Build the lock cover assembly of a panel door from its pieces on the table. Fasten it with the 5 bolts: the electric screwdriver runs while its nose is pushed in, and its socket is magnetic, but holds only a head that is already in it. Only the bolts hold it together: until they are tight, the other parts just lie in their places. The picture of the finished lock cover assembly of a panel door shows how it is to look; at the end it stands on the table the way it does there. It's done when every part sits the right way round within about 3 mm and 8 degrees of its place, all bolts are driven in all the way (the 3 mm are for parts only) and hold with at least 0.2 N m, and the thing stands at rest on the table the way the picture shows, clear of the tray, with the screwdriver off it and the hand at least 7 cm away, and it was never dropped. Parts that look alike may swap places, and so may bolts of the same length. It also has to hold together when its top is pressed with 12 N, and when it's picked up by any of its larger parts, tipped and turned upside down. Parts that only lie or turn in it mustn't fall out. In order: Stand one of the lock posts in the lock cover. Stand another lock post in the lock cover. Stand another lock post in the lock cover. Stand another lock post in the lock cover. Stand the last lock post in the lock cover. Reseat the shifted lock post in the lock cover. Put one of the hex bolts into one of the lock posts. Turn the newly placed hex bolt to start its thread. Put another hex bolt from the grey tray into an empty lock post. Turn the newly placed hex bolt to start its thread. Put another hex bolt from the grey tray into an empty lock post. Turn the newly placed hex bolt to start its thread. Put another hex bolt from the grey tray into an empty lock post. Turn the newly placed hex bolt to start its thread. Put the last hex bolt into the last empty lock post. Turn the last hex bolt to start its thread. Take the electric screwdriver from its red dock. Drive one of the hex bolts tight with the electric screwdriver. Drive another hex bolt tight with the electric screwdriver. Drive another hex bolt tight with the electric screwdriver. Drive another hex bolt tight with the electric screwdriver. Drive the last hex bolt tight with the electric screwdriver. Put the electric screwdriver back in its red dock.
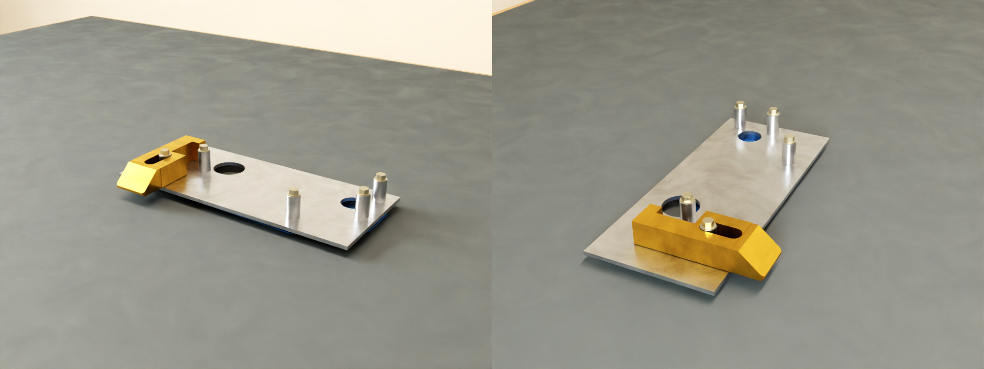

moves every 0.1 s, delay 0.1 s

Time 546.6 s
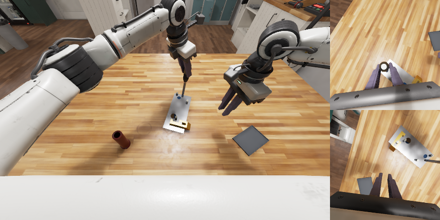C555 R559593315500600500478500597020e621519273 L526585367534592519550500413030e449536305 E500555

hold
hold
L500505501
hold
hold
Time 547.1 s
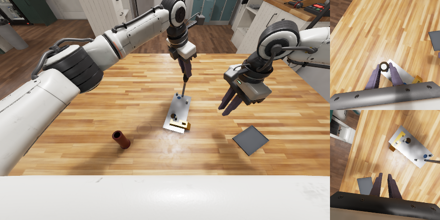C555 R559593315500600500478500597020e621519273 L526586367534592519550500413030e449536305 E500555

hold
hold
L501504500500501500500
hold
hold
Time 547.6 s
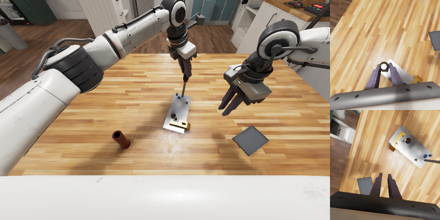C555 R559593315500600500478500597020e621519273 L526586367534592519550500413030e450536305 E500555

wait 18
L500502500
L500500500
L500495500
L500489498
L501480492500500498500
L503477484501500497500
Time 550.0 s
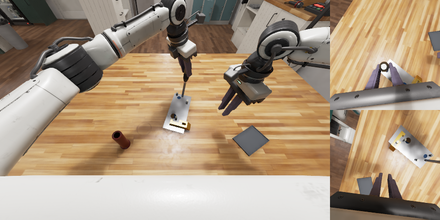C555 R559593315500600500478500597020e621519272 L526584367534592519550500413030e449535304 E500555

L503485477502500497500
L503493472502500497500e475505501
Re500502500 L503501474501500496500
L502506479501501497500
L502507488
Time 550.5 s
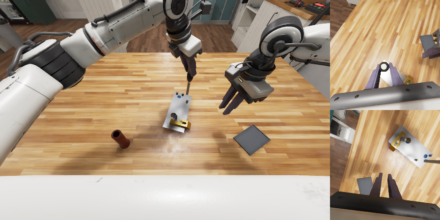C555 R559592315500600500478500597020e621519273 L528576355539589523550500413030e438535305 E500555

L501507495
hold
L500500500500500499500
hold
hold
